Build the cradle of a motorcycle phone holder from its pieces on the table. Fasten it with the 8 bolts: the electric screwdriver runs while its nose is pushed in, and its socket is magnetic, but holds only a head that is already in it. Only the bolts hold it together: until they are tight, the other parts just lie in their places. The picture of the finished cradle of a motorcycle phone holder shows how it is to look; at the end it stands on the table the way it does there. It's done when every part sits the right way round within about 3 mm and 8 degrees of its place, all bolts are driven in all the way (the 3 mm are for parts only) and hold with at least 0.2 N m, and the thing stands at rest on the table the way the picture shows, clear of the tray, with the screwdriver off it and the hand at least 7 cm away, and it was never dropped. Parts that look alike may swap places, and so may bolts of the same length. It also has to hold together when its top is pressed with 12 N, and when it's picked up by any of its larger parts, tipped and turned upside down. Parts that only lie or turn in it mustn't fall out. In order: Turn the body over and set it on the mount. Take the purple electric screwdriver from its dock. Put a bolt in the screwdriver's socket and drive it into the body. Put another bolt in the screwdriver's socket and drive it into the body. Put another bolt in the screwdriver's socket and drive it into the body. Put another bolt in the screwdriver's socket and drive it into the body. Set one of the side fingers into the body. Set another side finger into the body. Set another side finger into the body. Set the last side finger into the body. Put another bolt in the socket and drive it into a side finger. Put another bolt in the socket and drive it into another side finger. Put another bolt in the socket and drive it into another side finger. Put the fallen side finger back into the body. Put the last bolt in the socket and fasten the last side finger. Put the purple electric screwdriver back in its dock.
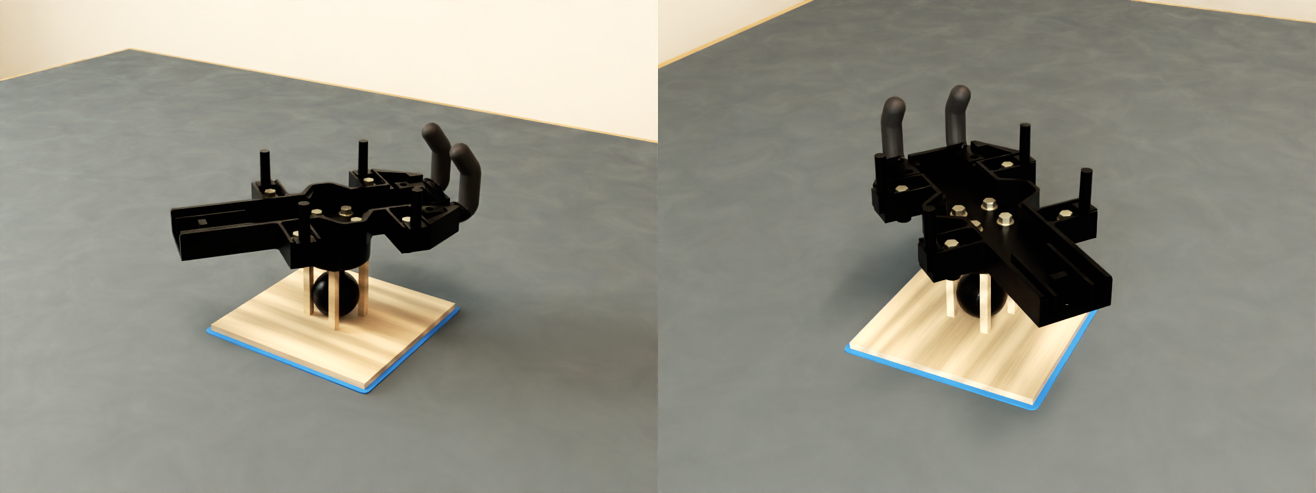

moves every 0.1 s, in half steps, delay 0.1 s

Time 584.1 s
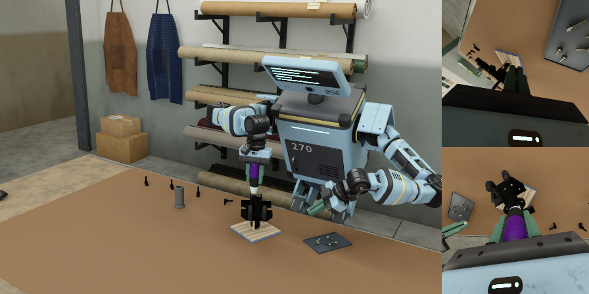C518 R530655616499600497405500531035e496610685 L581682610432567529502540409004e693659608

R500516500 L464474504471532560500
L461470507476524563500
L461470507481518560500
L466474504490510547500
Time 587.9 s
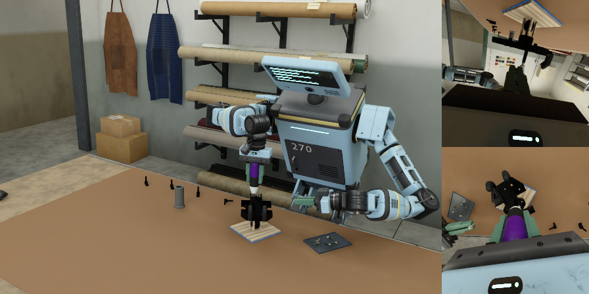C518 R530655616499600497405500531034e496610685 L568671611409519538461500408004e688676619

R530458495 Le501496496
R555456491e534470478
R578466490
R591460487
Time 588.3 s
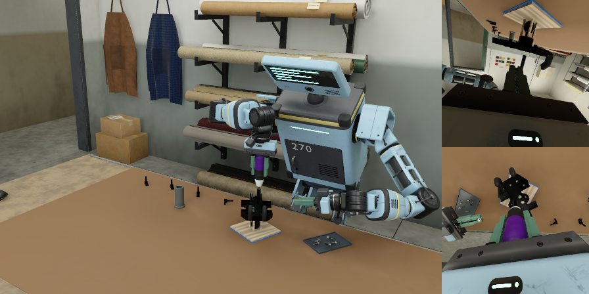C518 R536647615500600498405500531034e500605683 L568672612410519538461501408004e688676618

R591472487
R587470486
R583468487
R572474490
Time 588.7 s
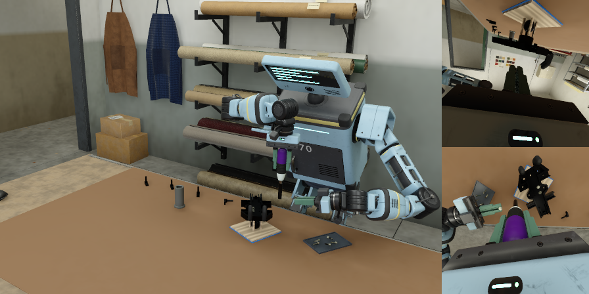C518 R556640612500600498405500531034e513600675 L568671611409519538461500408004e688676618

R554482494
R532488497
R512494499
hold
